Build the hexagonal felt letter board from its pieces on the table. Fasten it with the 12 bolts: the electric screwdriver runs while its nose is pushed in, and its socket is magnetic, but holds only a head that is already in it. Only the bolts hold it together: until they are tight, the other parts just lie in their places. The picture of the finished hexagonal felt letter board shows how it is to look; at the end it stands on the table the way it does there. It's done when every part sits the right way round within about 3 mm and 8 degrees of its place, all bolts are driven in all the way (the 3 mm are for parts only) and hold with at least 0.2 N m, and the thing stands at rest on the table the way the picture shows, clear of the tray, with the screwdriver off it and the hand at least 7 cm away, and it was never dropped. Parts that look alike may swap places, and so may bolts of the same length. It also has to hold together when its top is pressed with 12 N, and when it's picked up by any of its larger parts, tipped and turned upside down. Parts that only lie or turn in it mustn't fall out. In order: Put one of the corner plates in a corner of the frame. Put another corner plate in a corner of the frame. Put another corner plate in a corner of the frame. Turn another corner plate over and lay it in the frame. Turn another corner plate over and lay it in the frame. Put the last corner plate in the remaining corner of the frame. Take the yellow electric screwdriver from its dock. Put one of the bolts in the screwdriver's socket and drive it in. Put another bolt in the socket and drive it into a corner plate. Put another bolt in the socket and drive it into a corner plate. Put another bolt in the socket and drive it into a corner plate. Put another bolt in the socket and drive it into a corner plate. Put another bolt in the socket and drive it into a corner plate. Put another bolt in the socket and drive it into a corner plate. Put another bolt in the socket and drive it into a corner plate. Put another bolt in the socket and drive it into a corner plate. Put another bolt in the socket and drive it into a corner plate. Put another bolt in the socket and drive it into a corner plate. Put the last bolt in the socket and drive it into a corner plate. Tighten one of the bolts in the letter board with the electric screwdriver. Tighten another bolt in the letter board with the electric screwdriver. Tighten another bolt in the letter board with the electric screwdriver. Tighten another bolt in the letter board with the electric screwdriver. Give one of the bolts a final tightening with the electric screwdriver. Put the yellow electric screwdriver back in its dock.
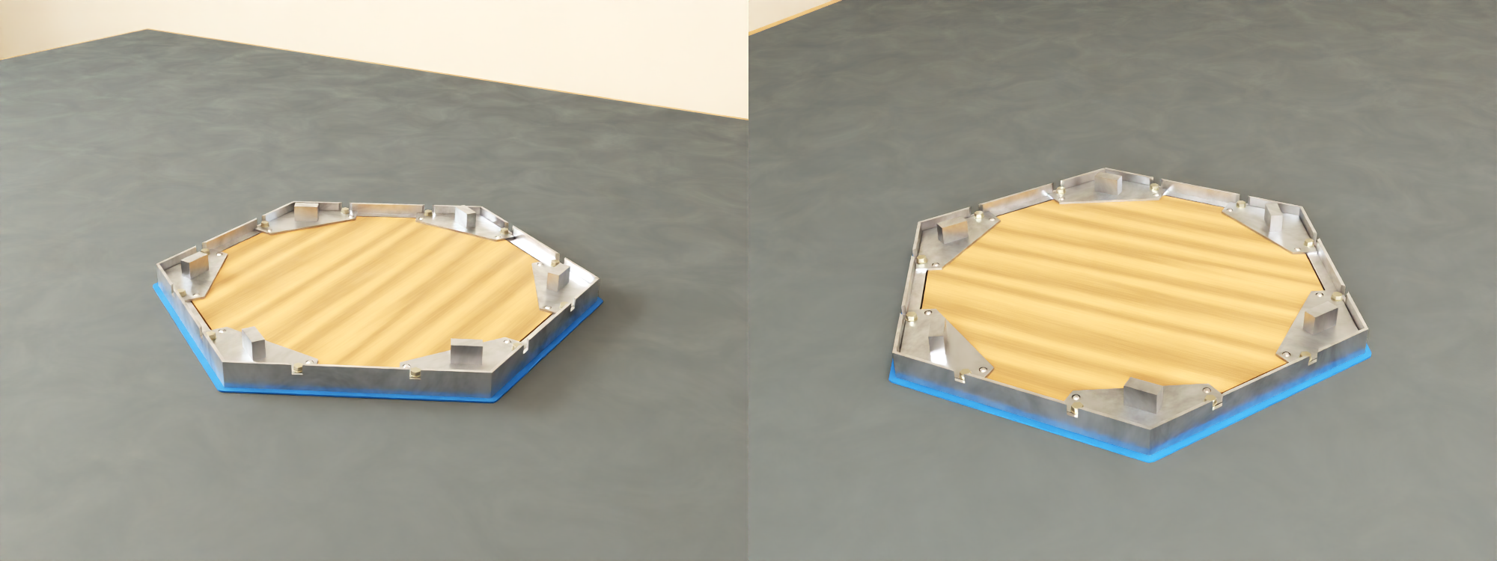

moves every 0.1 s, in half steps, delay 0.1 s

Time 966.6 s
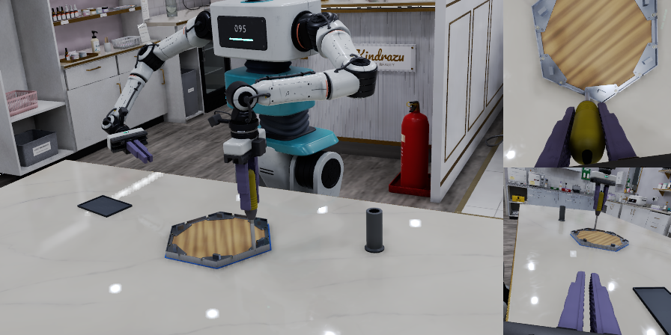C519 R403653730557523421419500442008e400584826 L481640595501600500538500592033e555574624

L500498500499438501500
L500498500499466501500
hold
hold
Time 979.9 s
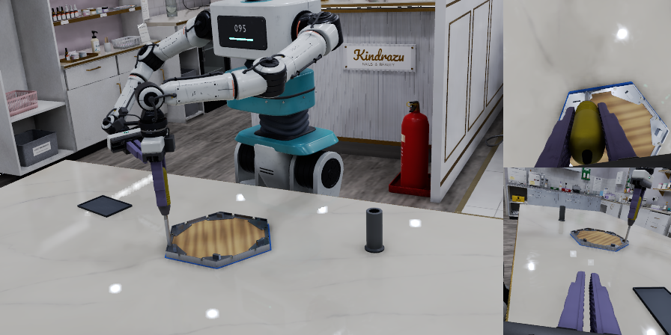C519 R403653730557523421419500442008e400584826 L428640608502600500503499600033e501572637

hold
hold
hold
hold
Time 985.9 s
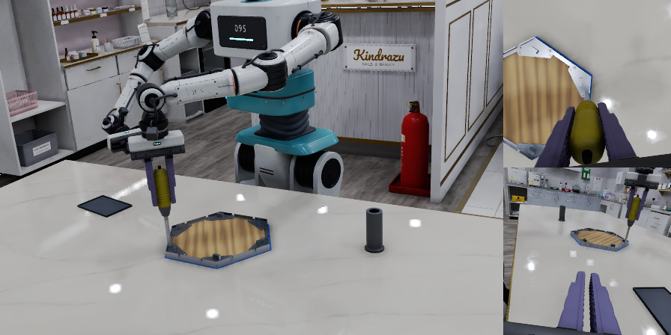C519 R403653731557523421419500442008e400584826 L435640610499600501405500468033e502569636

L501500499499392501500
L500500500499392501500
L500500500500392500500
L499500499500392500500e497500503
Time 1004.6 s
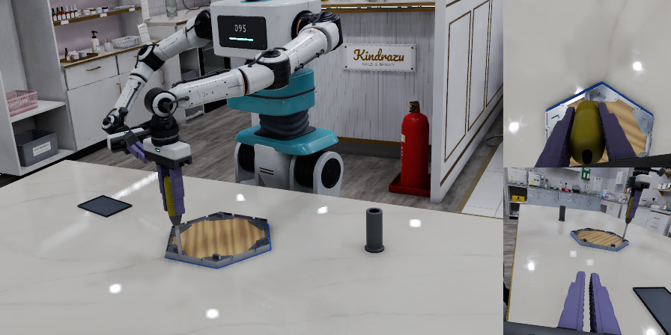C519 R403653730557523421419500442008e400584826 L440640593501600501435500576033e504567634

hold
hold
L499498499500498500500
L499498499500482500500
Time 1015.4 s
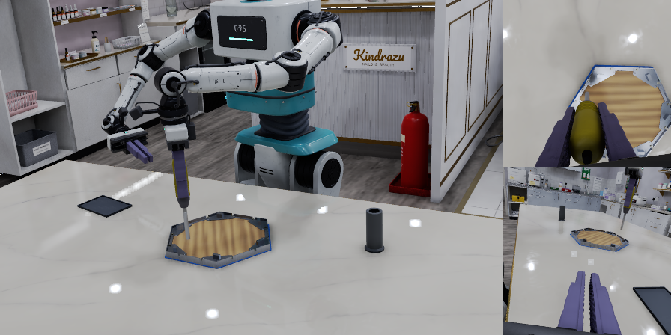C519 R403653730557523421419500442008e400584826 L446628593501600499483501599033e513568629

L596478499
L598480500501502499500
L596480499
L595482497
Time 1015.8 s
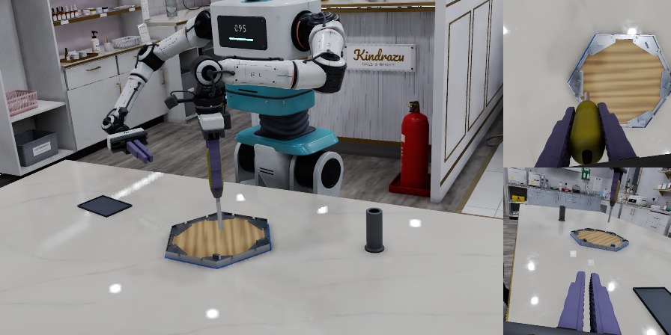C519 R403653730557523421419500442008e400584826 L466624593501600500485500599033e535569623

L592478497501502499500
L592478497
L593476499
L596476502503502500500
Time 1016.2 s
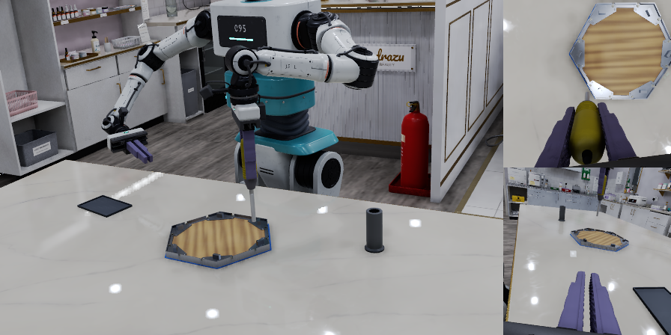C519 R403653730557523421419500442008e400584826 L487620592501600500486500599033e555568623

L593476502
L592476500501502499500
L592476497
L593478496500502500500
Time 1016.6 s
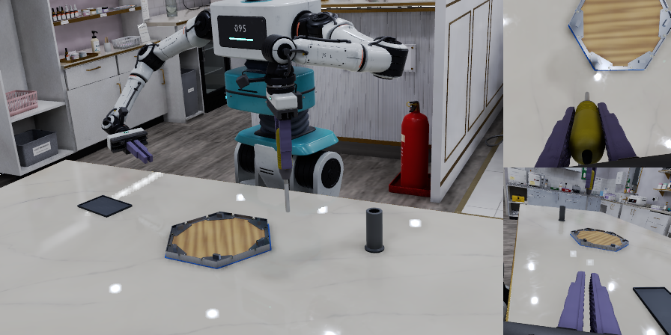C519 R403653730557523421419500442008e400584826 L507615592501600501487500599033e573564628

L595482500
L595486500
L598492497501502499500
L598502497
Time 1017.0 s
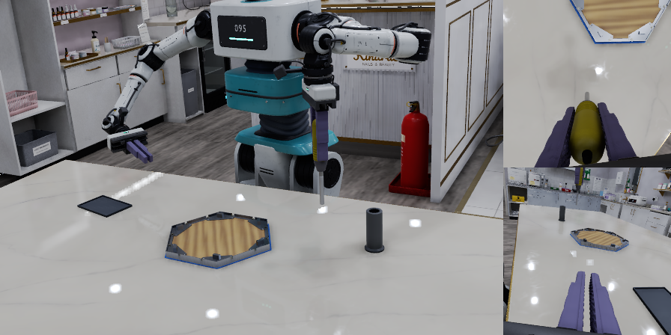C519 R403653730557523421419500442008e400584826 L528612591501600500488500599033e590558636

L596508499
L589508500499500499500
L578506501499502499500
L559504500e525486531
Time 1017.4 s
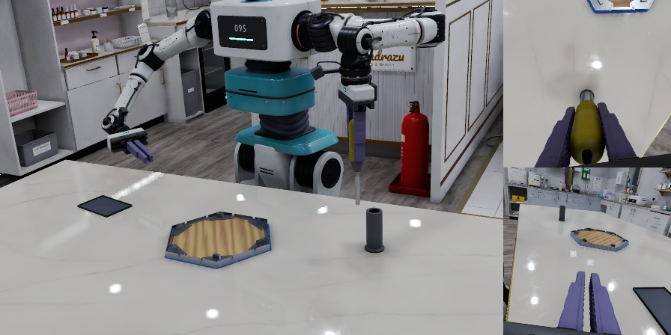C519 R403653730557523421419500442008e400584826 L548613591501600500490500599033e602551647

L541502500
L520500499
L507498501
hold
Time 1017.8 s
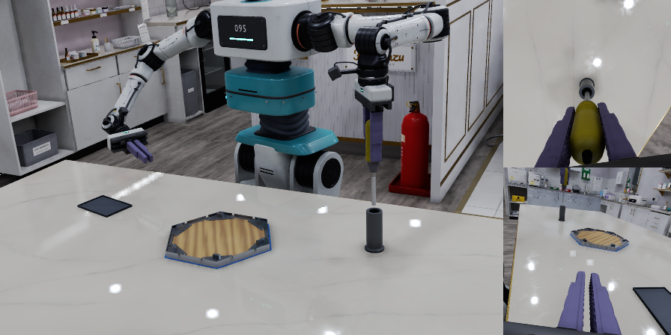C519 R403653730557523421419500442008e400584826 L556614591502600501490500600033e606548652

hold
hold
hold
hold
hold
hold
hold
hold
L500498500
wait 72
L500508500
L500520500
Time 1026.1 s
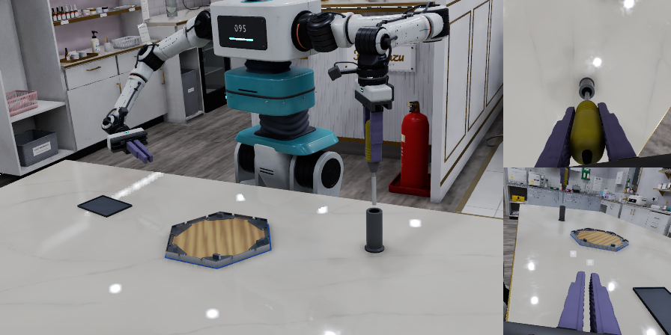C519 R403653730557523421419500442008e400584826 L556614591502600500490500600033e606548652

L500538500
L500552500
L500562500
L500564500
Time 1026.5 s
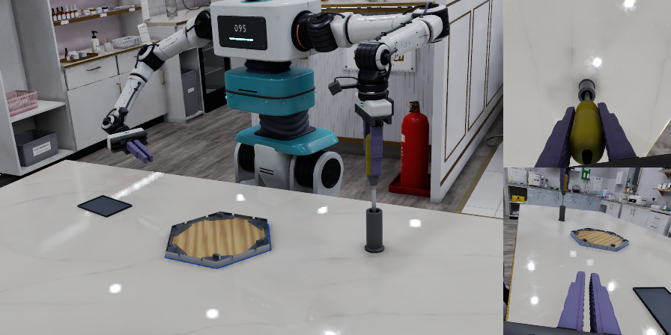C519 R403653730557523421419500442008e400584826 L556624591502600501490499600033e605548652

L499560501
L497554500
L499540499
L503526500
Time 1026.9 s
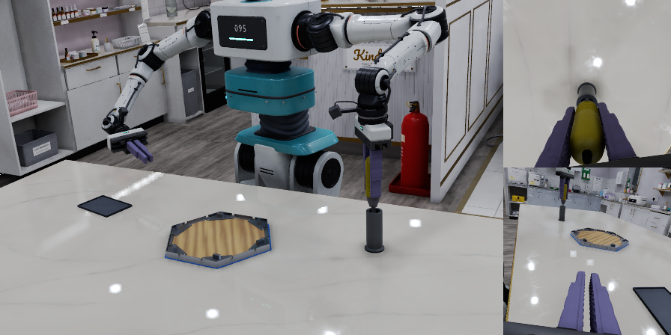C519 R403653730557523421419500442008e400584826 L556638591502600501490499600033e604549650

L501516501
L500512500
L500506500
hold
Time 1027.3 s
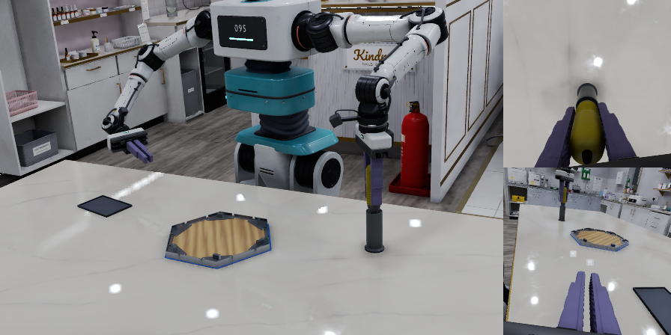C519 R403653730557523421419500442008e400584826 L556642591502600501490500600033e603550649

hold
hold
L499500501500500500526
hold
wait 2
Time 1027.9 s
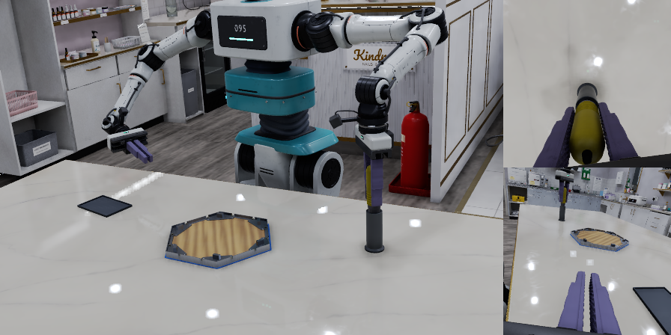C519 R403653730557523421419500442008e400584826 L556642591502600500490500600046e603550649

hold
hold
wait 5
L501494499
L501486499
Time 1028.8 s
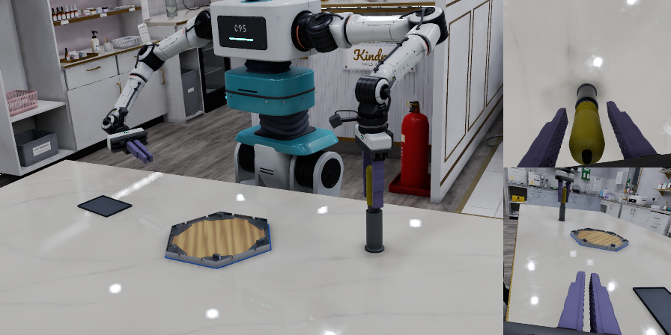C519 R403653730557523421419500442008e400584826 L556642591502600500490500600059e603550649

L500468500
L499452501
L500436500
L501424499
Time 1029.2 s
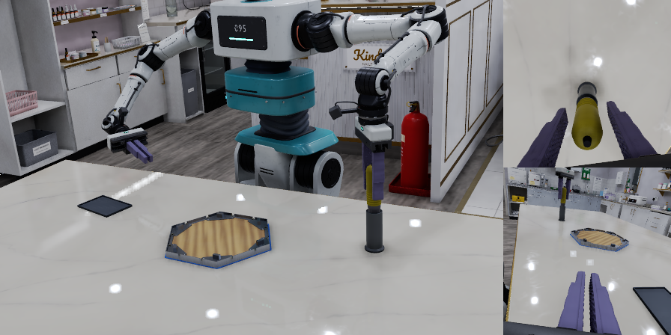C519 R403653730557523421419500442008e400584826 L556635591502600500490500600059e604549650

L500420500501500501500
L500422500e504504504
L500432500
L499442499
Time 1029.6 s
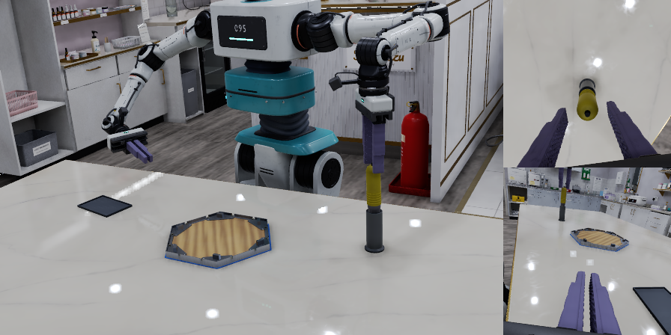C519 R403653730557523421419500442008e400584826 L556618591501600500490500599059e606548652

L499460501
L499476501
L500490500
hold
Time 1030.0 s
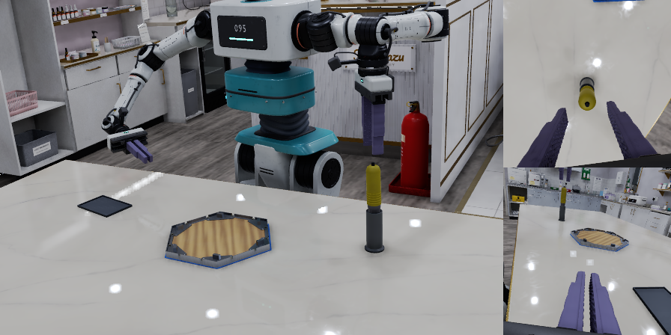C519 R403653730557523421419500442008e400584826 L556608591501600501490500599059e606548652

L500500500
hold
hold
hold
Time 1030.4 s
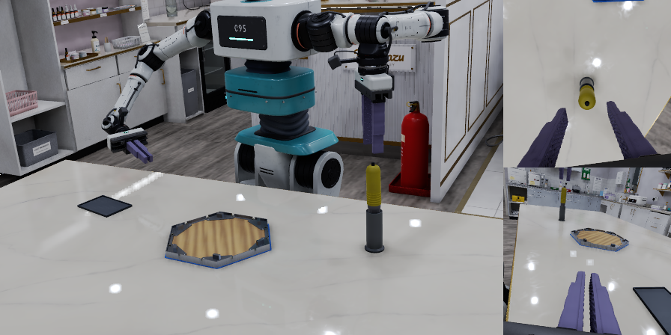C519 R403653730557523421419500442008e400584826 L556608591501600501490499599059e606548652

hold
hold
hold
hold
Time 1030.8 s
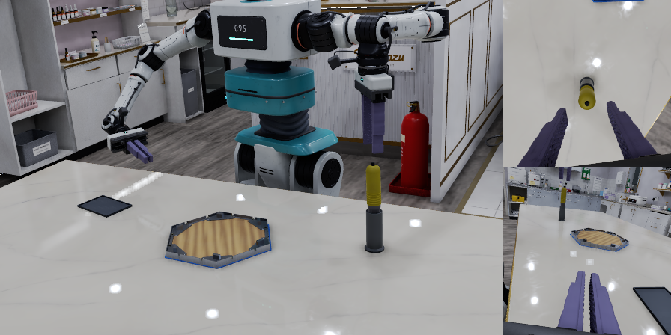C519 R403653730557523421419500442008e400584826 L556608591501600501490499599059e606548652

done
